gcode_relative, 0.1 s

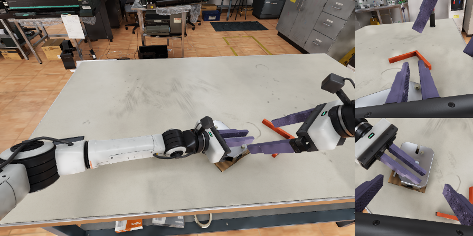R 473 -233 928, 43 44 -79, 71 -70 0, 128. L 518 -206 865, 34 -90 -27, -93 -36 1, 19. Base. Camera 151 4 1304, 71 3 -70, 4 -100 0

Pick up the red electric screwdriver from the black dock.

T2 G91 G1 X-0.2 Y4.0 Z2.1 A0.5 B0.0 C0.0 S19.2
